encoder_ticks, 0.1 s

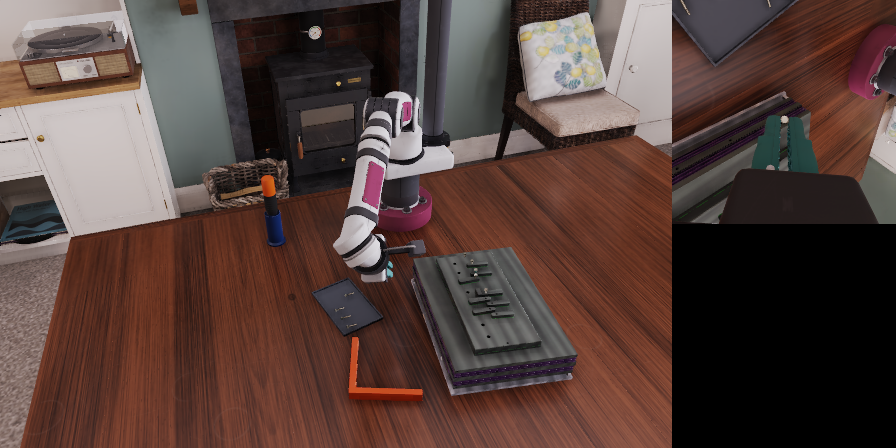R joints 27 61 53 -44 135 33, 356 -154 895, -53 39 -75, -74 21 64, 6. Camera 1127 -416 1604, -79 17 -59, 25 97 -5
2355,2746,2655,1547,3579,2426,6

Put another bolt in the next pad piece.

2265,2735,2625,1516,3588,2637,0
